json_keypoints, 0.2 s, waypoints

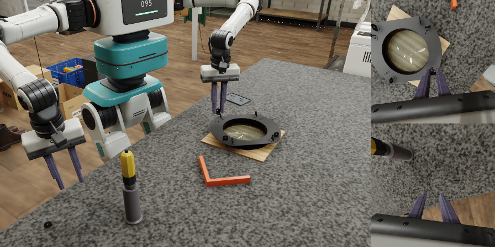R 426 -502 857, -7 14 -99, -33 -94 -11, 38. L 427 85 850, -1 1 -100, -60 -80 -1, 17. Base. Camera 1106 -764 1400, -62 62 -49, 71 71 0
{"right": {"points": [433.9, -518.6, 975.7, 435.1, -474.8, 860.3, 416.0, -529.3, 854.0]}, "left": {"points": [428.3, 83.2, 969.6, 415.8, 70.0, 849.5, 438.4, 99.9, 849.7]}, "base": [0.0, 0.0, 0.000]}

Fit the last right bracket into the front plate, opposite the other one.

{"right": {"points": [432.4, -553.5, 958.0, 435.3, -518.1, 839.7, 420.8, -574.2, 836.8]}, "left": {"points": [428.4, 82.9, 969.9, 416.6, 70.7, 849.8, 437.6, 98.6, 850.0]}, "base": [0.0, -0.1, 0.000]}
